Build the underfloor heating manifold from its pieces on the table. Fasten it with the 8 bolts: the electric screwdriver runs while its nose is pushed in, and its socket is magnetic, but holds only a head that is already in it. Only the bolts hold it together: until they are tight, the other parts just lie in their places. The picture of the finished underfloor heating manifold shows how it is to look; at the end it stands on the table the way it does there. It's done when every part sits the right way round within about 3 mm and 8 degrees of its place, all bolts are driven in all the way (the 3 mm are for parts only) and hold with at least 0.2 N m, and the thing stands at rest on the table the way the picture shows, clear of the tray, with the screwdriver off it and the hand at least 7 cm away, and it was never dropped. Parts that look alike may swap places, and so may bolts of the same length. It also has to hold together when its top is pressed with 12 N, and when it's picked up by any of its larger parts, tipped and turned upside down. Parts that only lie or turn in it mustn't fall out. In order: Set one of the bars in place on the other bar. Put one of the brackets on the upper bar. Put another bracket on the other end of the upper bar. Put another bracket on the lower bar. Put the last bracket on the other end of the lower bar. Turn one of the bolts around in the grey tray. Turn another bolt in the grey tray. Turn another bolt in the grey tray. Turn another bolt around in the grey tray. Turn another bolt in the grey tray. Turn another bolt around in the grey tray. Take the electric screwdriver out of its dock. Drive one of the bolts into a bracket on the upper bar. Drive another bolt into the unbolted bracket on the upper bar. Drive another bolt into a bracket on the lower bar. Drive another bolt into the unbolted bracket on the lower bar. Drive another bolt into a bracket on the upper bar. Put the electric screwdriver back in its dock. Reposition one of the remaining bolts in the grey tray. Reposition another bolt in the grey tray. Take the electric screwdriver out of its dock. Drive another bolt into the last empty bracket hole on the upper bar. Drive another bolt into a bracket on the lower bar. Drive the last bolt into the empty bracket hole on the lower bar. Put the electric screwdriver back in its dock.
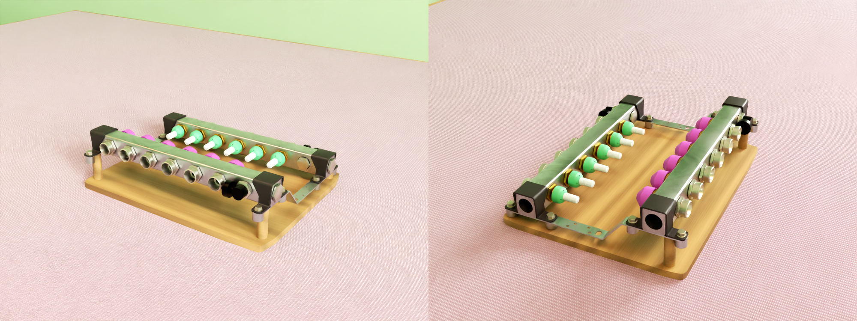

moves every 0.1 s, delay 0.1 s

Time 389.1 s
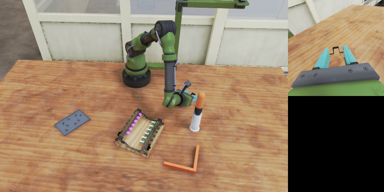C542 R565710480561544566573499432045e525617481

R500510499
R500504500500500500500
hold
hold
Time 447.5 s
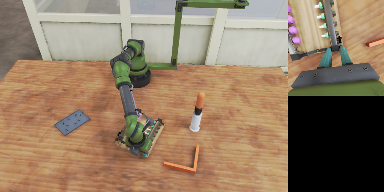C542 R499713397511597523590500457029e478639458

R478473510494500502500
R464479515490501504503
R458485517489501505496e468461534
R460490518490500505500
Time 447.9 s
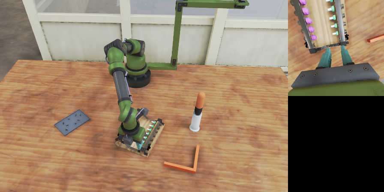C542 R488703402507599512590499456033e467623470

R467498516492500504500
R475505513494500504505
R484509508496500503500
R493509503
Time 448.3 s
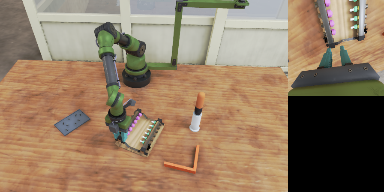C542 R475703408501600501590500457028e461616478

R498506501
hold
hold
hold
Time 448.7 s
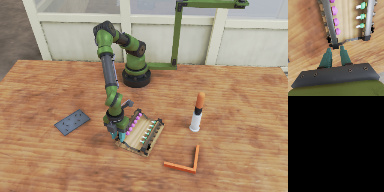C542 R474705408500600500590500456028e461616478

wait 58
R500501500
R500503499
R500506499
R500508500
R500508501
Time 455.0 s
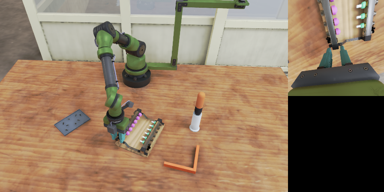C542 R474706408500600500590500456028e461617477

R500506501
R499504500
hold
R500501500
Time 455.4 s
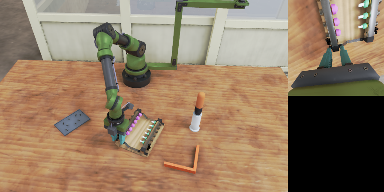C542 R474709408500600500590500456028e461618477

R500500500500500500481
hold
hold
hold
hold
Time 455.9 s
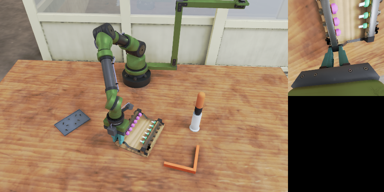C542 R474709408500600500590500456019e461618477

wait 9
R501500500
R502500500
hold
hold
hold
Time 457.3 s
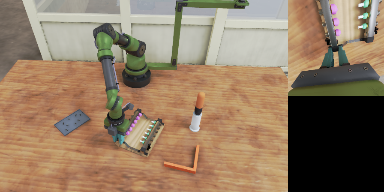C542 R474709408500600500590500456019e461618477

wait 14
R499500501
hold
hold
hold
hold
hold
hold
hold
R500501500500500500515
R500501500500500500509
hold
hold
hold
